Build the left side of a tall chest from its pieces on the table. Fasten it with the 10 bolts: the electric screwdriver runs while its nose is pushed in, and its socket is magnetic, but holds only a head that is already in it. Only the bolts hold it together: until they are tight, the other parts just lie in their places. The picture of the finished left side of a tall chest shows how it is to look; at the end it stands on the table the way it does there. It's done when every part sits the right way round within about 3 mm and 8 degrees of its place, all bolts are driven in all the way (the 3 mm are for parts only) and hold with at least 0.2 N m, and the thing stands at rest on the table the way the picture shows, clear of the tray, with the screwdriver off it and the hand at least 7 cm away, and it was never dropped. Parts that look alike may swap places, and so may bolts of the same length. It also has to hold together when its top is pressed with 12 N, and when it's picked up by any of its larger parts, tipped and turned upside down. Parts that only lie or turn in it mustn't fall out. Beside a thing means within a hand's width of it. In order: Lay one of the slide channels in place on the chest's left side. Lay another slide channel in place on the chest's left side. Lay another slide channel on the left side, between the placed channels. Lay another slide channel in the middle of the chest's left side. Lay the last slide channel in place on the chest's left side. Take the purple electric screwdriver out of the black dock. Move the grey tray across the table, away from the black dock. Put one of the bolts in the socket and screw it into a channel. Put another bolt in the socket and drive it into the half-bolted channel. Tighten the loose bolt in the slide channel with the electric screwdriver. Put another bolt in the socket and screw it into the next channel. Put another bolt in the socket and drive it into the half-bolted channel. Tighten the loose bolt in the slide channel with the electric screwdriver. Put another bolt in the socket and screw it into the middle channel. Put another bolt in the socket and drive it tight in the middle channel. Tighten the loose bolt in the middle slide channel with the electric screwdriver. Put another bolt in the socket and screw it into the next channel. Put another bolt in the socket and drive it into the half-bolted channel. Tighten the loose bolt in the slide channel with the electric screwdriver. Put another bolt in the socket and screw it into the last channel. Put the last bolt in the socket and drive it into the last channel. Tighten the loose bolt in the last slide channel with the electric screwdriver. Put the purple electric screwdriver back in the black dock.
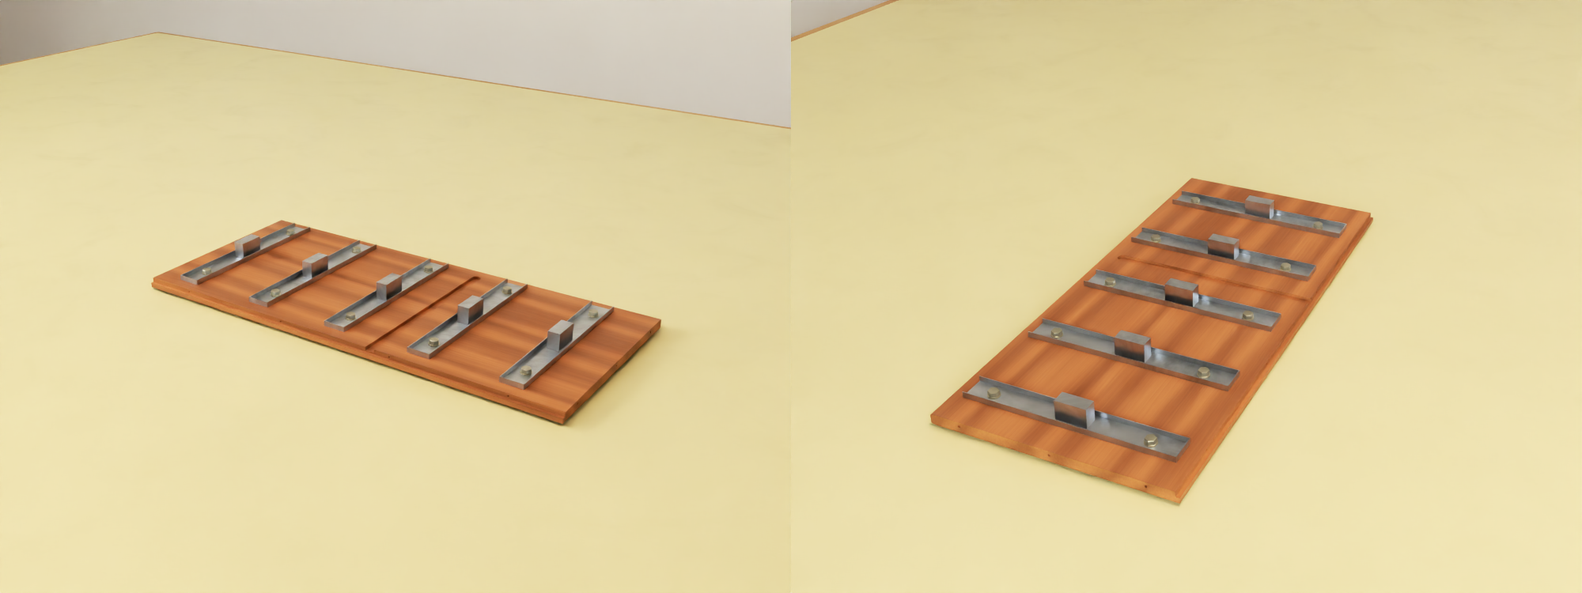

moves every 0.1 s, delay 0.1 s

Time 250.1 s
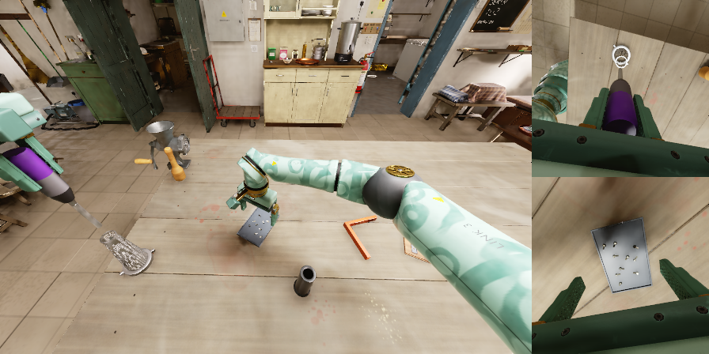C543 R492628336501600502415500553107e554560302 L401558306501600500500500600033e364530250

R500518505
R500525507500499500500
R500527507
R500524504
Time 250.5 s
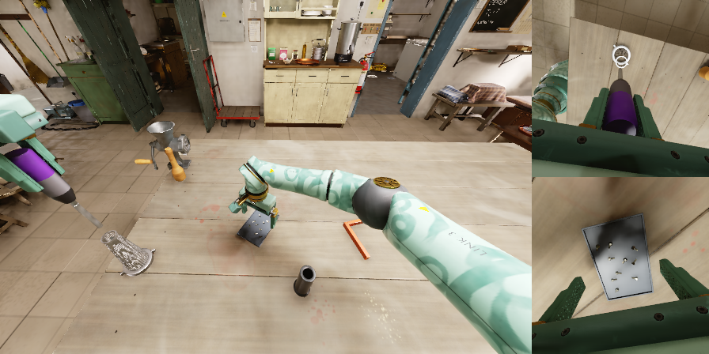C543 R491637339501600501415501552107e551565300 L401558306501600500500500600033e364530250

R500518501
R500512500
R500507500
hold
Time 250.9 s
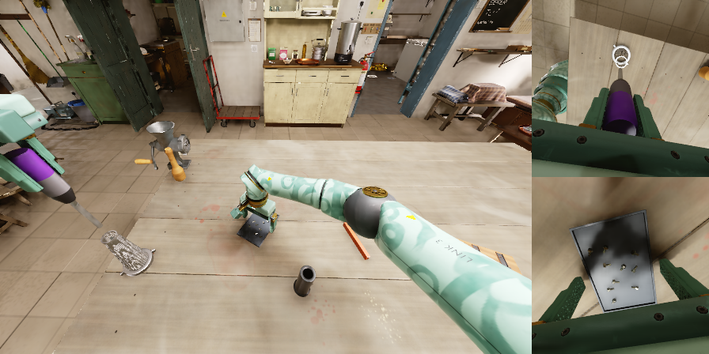C543 R491644340501600501415501552107e547570298 L401558306501600500500500600033e364530250

hold
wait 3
R501501500
R501503500
R501504500
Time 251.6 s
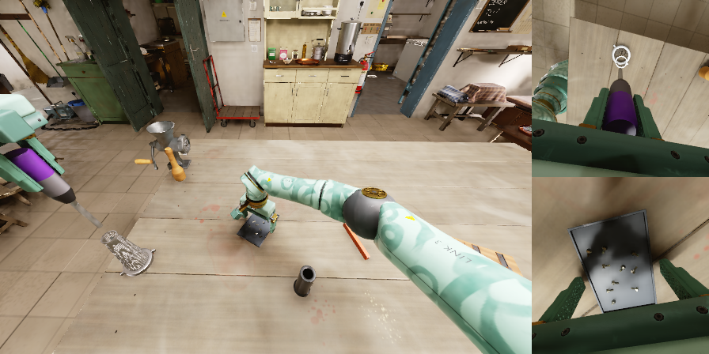C543 R491645340501600501415500552107e547570298 L401558306501600500500500600033e364530250

R500503500
R500503500
R500503500
R501504500
